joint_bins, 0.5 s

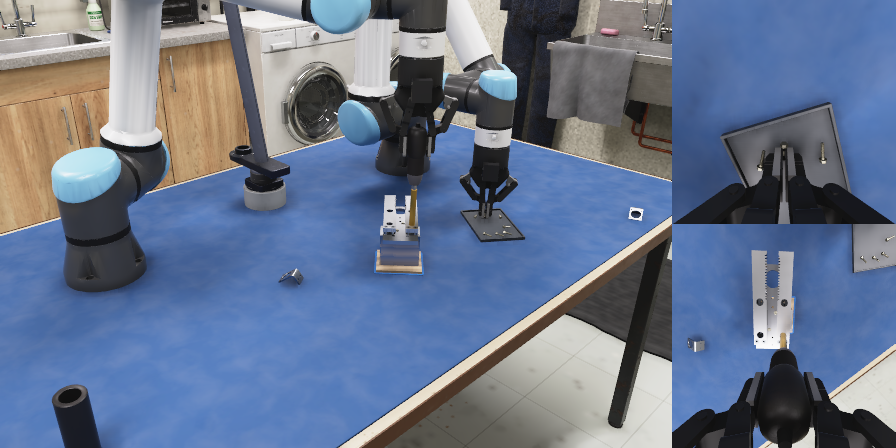R joints 35 12 90 102 91 -100, 453 18 256, 0 -1 -100, 71 71 0, 35. L joints -4 2 142 145 90 -57, 413 309 28, 1 0 -100, 80 60 0, 2. Camera 1119 -760 592, -68 59 -44, 66 75 -1

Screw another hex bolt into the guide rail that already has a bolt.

128 128 129 129 128 128 74 128 128 128 128 128 128 3
